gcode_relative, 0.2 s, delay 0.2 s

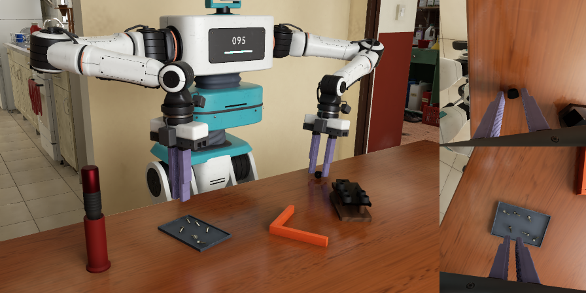R 399 -346 98, 1 1 -100, 95 30 1, 12. L 326 174 23, 3 -17 -98, 98 21 -1, 34. Base. Camera 1196 -792 480, -79 54 -29, 57 82 0

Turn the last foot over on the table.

T2 G91 G1 X-1.5 Y1.7 Z-0.1 A-11.4 B-2.5 C-0.1 S34.0
